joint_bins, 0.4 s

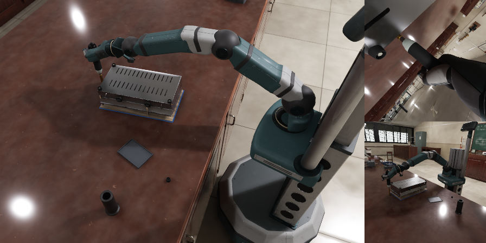R joints -15 51 58 -4 -91, 896 196 177, 90 -37 -20, 34 92 -17, 0, tips 36 65 101, 20 36 72, 5 35 70. Torso joints 428. Base. Camera 13 847 944, 34 -53 -78, -84 -53 -1

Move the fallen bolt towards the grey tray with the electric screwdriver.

128 128 128 128 128 0 128 128 128 128 128 128 128 128 128 128 128 128 128
